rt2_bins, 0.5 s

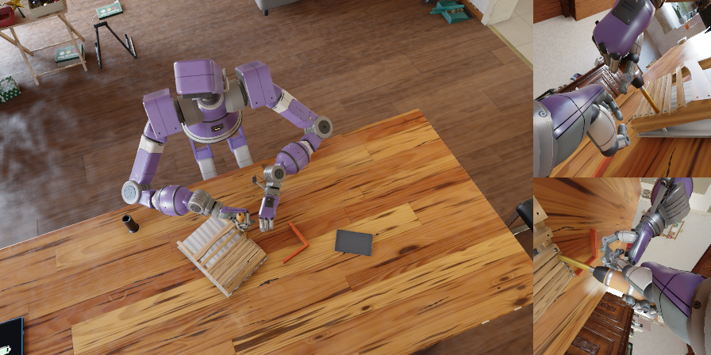R 544 -32 957, 91 16 -37, -19 98 -5, 0, tips 66 96 78, 21 32 75, 5 28 62, -11 28 52. L 499 41 866, 39 -22 -89, -77 45 -45, 2, tips 18 -34 106, 18 -60 108, 7 -43 74, -10 -40 66. Base. Camera 1224 -98 2397, -52 12 -84, 34 94 -7

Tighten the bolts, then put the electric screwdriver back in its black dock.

0 128 128 128 128 128 128 255 128 128 128 128 128 128 128 128 128 128 128 128 128 128 128 128 128 128 250 128 128 128 128 128 128 128 128 128 128 128 128 128 128 128
